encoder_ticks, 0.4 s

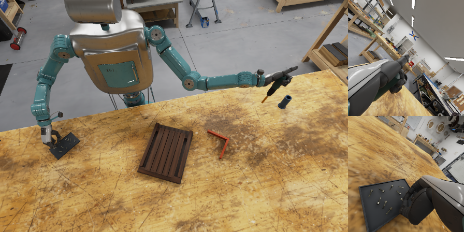R joints -8 46 9 117 35 -62 34, 435 -406 15, 4 14 -99, 96 -27 0, 0, tips 18 39 106, 19 51 108, 7 44 69. L joints 54 29 53 68 -48 -26 113, 474 847 323, 77 63 0, 63 -77 0, 0, tips 66 -95 80, 21 -33 73, 4 -31 70. Torso joints 254. Base. Camera 965 223 961, -54 6 -84, 14 99 -3
1962,2575,2153,3381,2441,1343,2437,0,18,39,106,19,51,108,7,44,69,2658,2376,2655,2821,1507,1754,3334,0,66,-95,80,21,-33,73,4,-31,70,254,0,0,2048

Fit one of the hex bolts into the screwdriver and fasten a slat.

1963,2579,2157,3386,2449,1336,2439,0,18,40,105,19,49,106,7,44,69,2629,2368,2639,2866,1573,1728,3298,0,65,-96,80,22,-35,63,5,-35,60,254,0,0,2048
